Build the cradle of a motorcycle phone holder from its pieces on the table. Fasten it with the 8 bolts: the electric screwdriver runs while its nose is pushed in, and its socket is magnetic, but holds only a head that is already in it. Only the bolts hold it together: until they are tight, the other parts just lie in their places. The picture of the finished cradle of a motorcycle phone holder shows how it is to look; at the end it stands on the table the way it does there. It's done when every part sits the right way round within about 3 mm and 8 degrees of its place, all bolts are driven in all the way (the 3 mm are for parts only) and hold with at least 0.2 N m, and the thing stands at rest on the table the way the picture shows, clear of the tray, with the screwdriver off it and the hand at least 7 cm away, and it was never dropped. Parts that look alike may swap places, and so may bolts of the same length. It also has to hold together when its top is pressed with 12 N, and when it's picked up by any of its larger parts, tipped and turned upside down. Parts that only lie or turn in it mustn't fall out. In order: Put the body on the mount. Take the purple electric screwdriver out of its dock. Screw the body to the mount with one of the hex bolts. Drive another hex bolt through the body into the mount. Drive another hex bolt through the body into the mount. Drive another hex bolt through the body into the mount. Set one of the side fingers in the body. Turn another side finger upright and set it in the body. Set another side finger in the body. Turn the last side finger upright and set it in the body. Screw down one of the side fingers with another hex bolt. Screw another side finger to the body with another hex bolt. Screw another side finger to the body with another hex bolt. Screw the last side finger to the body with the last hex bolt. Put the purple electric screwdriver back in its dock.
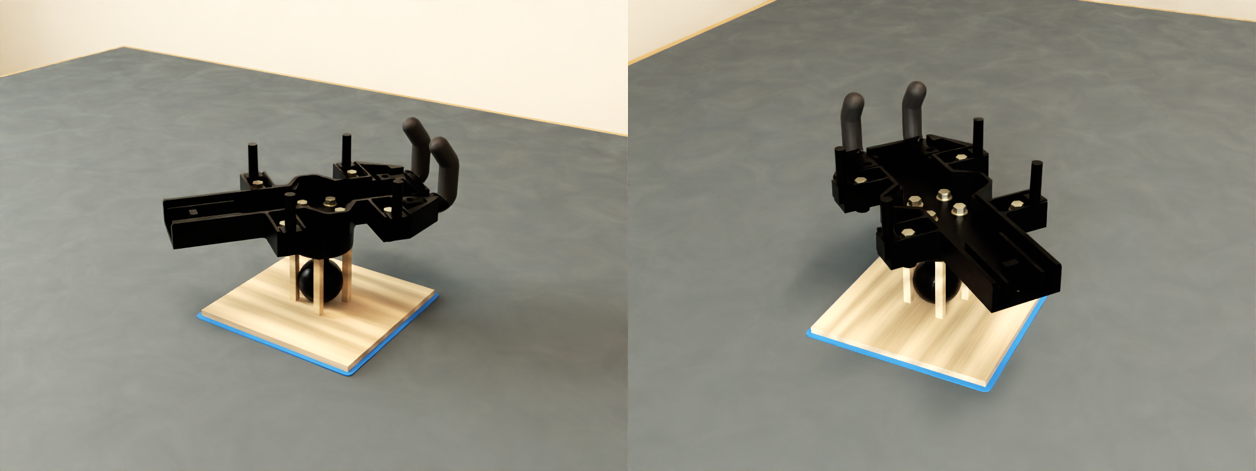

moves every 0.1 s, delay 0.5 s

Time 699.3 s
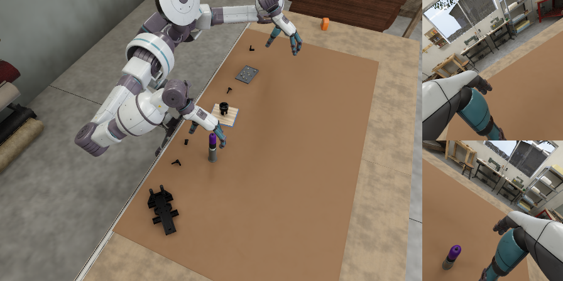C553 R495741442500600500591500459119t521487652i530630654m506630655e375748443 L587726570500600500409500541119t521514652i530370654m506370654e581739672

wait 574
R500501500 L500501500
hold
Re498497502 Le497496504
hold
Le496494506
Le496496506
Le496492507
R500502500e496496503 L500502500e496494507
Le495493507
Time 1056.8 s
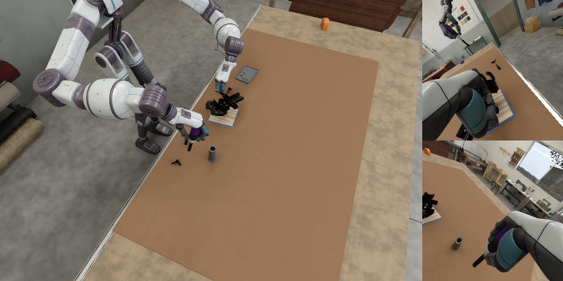C553 R481732436501600500600499502025t521537652i533583654m509583653e349696467 L513787557496600494536507593000t525454633i528431635m509444578e500750691

L503501496
L502500496
L502500496
L503500496
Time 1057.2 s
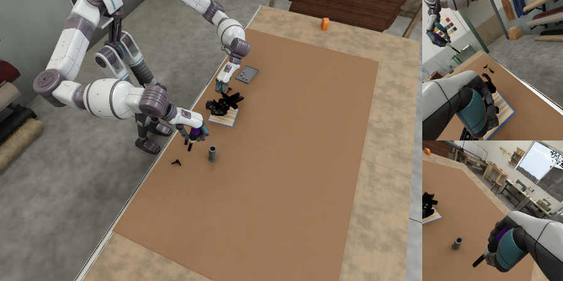C553 R481732436501600500600499502025t521537652i533583654m509583653e349696467 L515787556495600494553508585000t525454633i528431635m509444578e503747686

L504500495
L503501496
L502501497
Rt502523492 L501501498
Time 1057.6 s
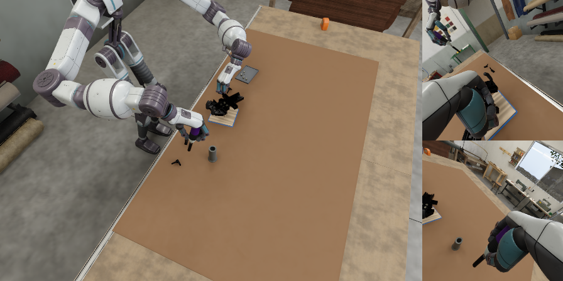C553 R481732436501600500600499502025t521537652i533583654m509583653e349696467 L516787554495600495552507585000t525454633i528431635m509444578e503746684

L501501499
hold
L500501500
hold
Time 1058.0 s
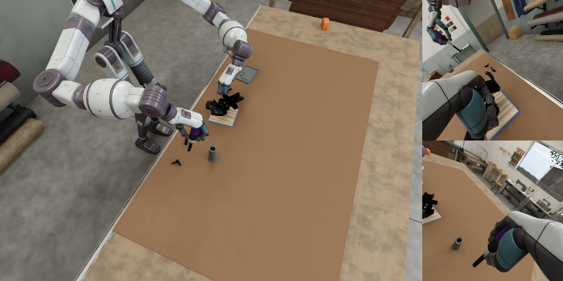C553 R481732436501600500600499502025t521537652i533583654m509583653e349696467 L517787553495600495552507585000t525454633i528431635m509444578e504746682

hold
hold
hold
hold
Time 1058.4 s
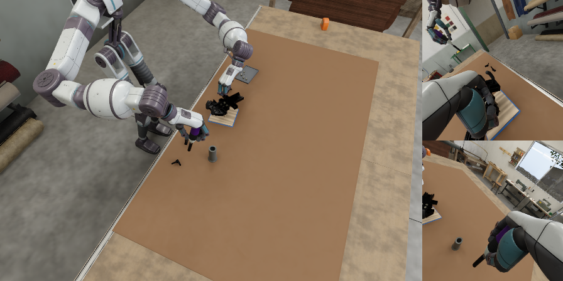C553 R481732436501600500600499502025t521538652i533583654m509583653e349696467 L518788552495600495552507585000t525454633i528431635m509444578e504746681

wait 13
Lt500499500i500502499
Lt500501500i500499500
hold
Lt500501500i500499500
Lt500501500i500499500
Lt501502500i500498500
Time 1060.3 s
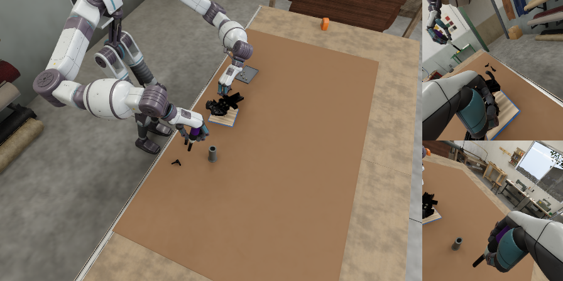C553 R481732436501600500600499502025t521538652i533583654m509583653e349696467 L518788552495600495552507585000t525454633i528431635m509444578e504746681

hold
Lt500501500m500500501
Lt499503500i499496500m500501506
L500499500t499504500i499495500m500502509
Lm500502509
Lm500500507
Li500499500m500500505
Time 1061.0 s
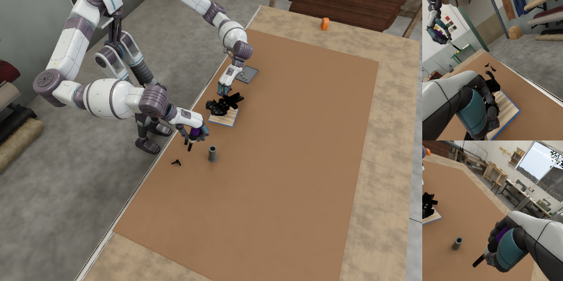C553 R481732436501600500600499502025t521538652i533583654m509583653e349696467 L518788552495600495552507585001t525457633i527428635m509444579e504746681

hold
L500499500t500502500i500498500m500500502
L500498500
L500496500
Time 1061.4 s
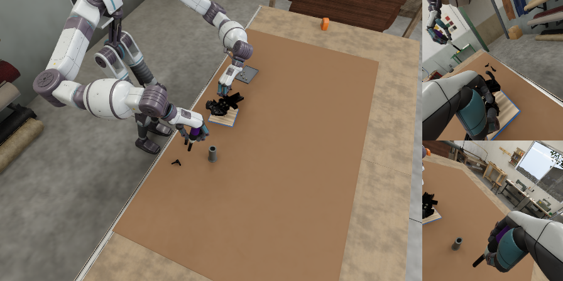C553 R481732436501600500600499502025t521538652i533583654m509583653e349696467 L518788552495600495552507585006t524461633i527423635m509446588e504746681

L499493500
L499485500
L499478500
L499473500
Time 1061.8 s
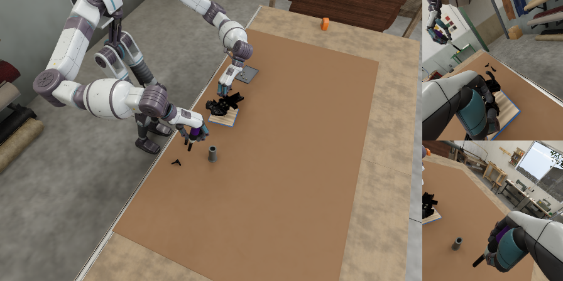C553 R481732436501600500600499502025t521538652i533583654m509583653e349696467 L518787552495600495552507585008t524462633i527422635m509446592e504746681

L499474500
L501479500
L501485500
L500493501
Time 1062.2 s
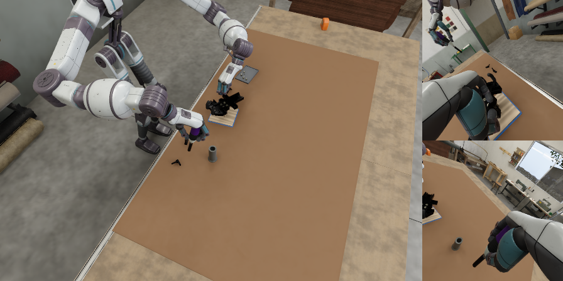C553 R481732436501600500600499502025t521538652i533583654m509583653e349697467 L518783552496600495552507585009t524463633i526421635m509446593e504745681

L500497501
hold
hold
hold
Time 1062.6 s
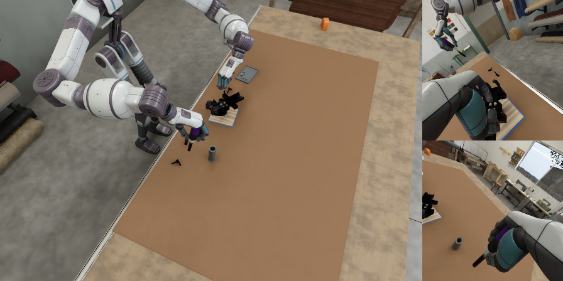C553 R481732436501600500600499502025t521538652i533583654m509583653e349696467 L518773552496600495552507585009t524463633i526421635m509446593e507741681

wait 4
L500497500
L500491501
L500482501
L500472500e508486499
Rm500488495 L500464499
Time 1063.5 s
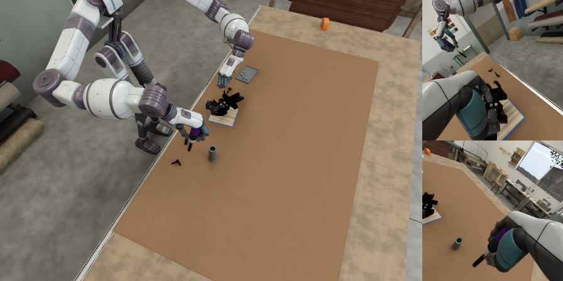C553 R481732436501600500600499502025t521538652i533583654m509583653e349696467 L518772552495600495552507585009t524463633i526421635m509446593e507741680

L500461499
L500467500
L501476500
L501485500
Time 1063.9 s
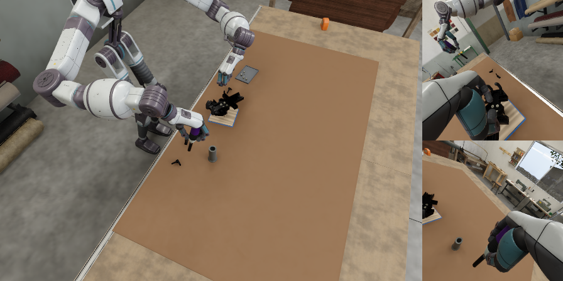C553 R481732436501600500600499502025t521538652i533583654m509583653e349696467 L518769552495600495552507585009t524463633i526421635m509446593e508740680

hold
hold
hold
hold
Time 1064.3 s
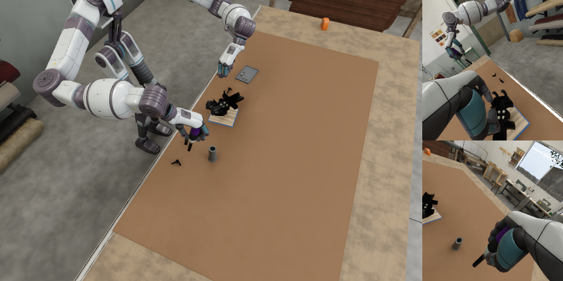C553 R481732436501600500600499502025t521538652i533583654m509583653e349696467 L518753552496600495552507585009t524463633i526421635m509446593e512733679

hold
hold
hold
B500498500
B500493500
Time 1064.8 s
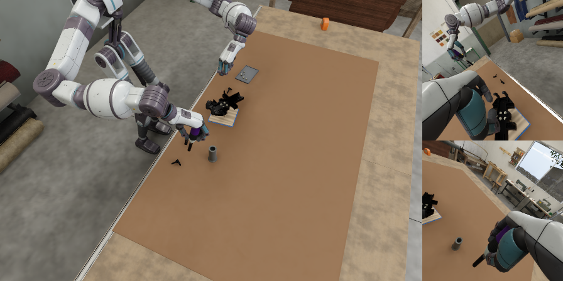C553 R481732436501600500600499502025t521538652i533583654m509583653e349696467 L518750552495600495552507585009t524463633i526421635m509446593e513731678

B500488500
B500483500
B500479500
R499500499 B500474500
B500471500
B500468499
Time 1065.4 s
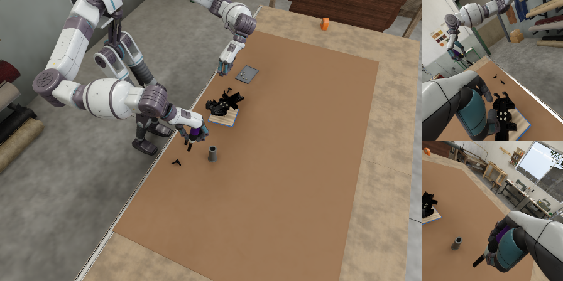C553 R480731435501600500600500502025t521538652i533583654m509583653e348696466 L518750551495600494552507585009t524463633i526421635m509446593e512731677

B500465499
B500463500
B500461500
B500461500
